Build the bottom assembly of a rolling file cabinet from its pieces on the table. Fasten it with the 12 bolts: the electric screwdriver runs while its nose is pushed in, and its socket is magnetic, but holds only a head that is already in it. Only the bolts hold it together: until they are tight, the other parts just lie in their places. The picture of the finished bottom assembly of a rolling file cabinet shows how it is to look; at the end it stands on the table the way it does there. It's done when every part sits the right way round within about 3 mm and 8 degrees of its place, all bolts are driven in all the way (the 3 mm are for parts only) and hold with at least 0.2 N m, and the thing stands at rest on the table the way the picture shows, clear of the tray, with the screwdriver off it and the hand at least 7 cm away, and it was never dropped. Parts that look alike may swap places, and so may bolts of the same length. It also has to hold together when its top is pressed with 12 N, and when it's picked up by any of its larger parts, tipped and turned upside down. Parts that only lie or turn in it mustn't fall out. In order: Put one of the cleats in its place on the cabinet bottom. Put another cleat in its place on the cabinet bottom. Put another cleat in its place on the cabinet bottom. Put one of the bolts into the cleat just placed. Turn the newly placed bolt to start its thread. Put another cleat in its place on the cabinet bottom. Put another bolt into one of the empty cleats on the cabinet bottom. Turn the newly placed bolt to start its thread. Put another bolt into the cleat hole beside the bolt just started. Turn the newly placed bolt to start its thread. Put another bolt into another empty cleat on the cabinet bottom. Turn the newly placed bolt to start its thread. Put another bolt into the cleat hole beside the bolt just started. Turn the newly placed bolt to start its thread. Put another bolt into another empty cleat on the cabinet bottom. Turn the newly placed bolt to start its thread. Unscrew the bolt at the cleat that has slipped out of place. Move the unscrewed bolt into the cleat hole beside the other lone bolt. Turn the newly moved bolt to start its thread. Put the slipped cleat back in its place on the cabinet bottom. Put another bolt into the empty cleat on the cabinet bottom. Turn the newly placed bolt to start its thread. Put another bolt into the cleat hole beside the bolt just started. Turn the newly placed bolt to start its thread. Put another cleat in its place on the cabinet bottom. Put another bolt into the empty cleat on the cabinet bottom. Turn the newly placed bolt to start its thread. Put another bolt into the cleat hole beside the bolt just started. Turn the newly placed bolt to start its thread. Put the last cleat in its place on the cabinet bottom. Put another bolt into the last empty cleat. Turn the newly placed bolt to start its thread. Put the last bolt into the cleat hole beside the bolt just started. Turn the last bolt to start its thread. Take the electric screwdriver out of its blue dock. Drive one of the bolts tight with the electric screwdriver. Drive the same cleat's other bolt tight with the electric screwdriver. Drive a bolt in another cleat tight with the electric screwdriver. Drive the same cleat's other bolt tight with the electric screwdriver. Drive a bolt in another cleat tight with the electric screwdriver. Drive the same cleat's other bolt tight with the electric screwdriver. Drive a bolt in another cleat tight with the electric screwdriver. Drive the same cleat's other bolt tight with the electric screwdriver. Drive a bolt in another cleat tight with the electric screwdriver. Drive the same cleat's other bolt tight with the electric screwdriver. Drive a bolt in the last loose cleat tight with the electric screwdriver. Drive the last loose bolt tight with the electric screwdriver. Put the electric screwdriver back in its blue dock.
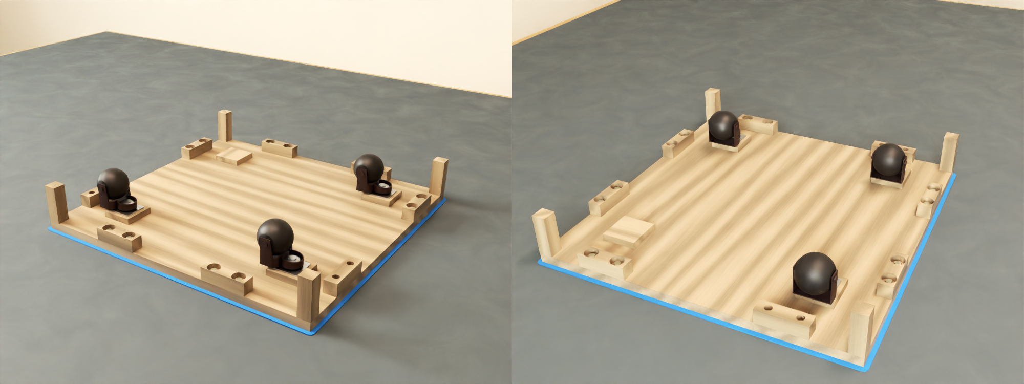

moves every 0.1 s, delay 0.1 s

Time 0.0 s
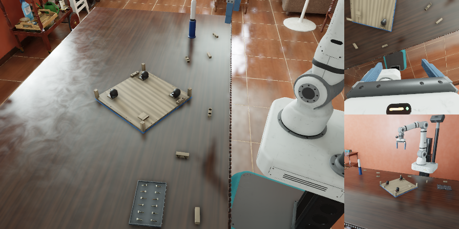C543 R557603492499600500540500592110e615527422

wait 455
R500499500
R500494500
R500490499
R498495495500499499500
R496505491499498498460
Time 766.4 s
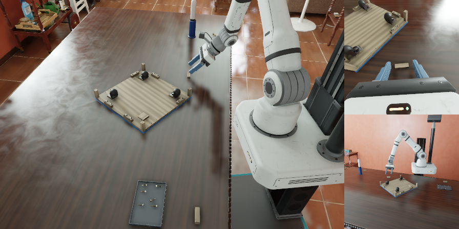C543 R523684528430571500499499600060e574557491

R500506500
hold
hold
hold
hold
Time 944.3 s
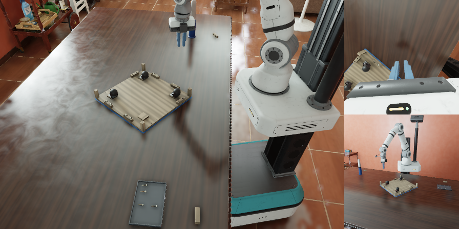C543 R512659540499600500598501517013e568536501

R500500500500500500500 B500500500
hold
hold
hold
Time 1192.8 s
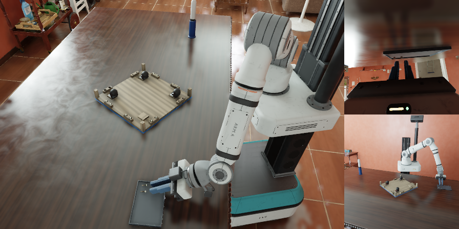C543 R485686365414550504495500400013e559576403

R495501501
R495501501500501500500
R495501500500501500500
R495502500500501500500
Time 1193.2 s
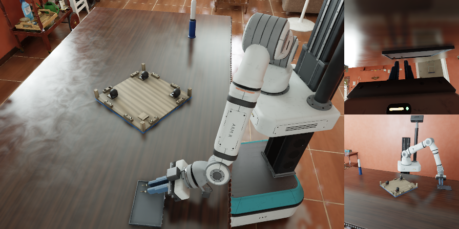C543 R483687365414550506494500400013e558577403

R495502501500501500500
R495501501500501500500
R495501500500501500500
R496501500500501500500
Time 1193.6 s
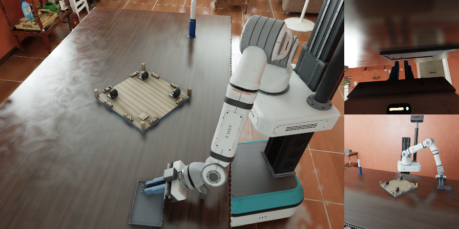C543 R481687365414550507492500400013e557578402

R496502500500501500500
R496502499
R497503499
R498504500
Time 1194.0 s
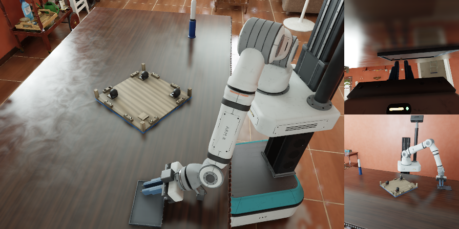C543 R479688365414550508491500400013e556580402

R499504501
R500502501
R501501501
R501501500
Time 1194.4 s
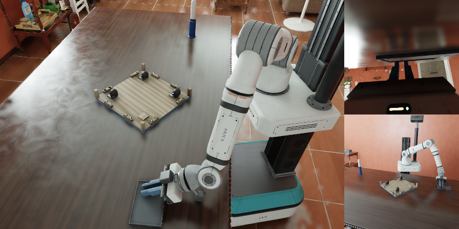C543 R479690366414550508491500400013e555581402

R500502500
hold
R500501500
hold
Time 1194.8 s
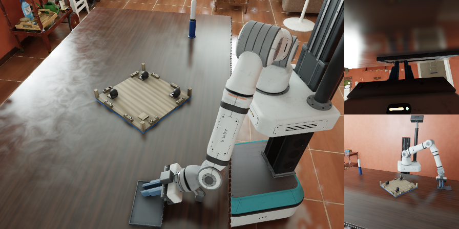C543 R479690366414550508491500400013e555581402

R500502500
hold
R500500500
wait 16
R500500500500500500495
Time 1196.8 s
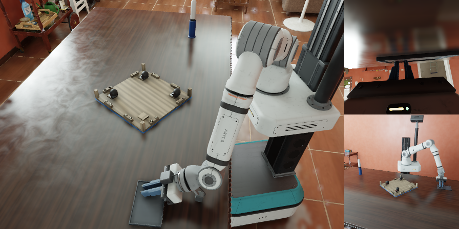C543 R479690365414550508491500400013e555581402

hold
hold
R500500500500500500497
hold
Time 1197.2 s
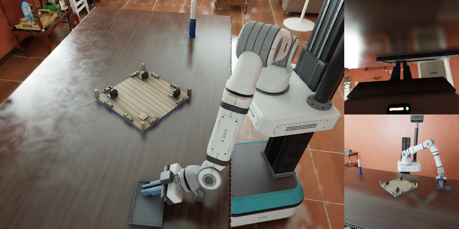C543 R479690365414550508491500400006e555581402

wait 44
R500497500
R500491500
R500483500
R500475501
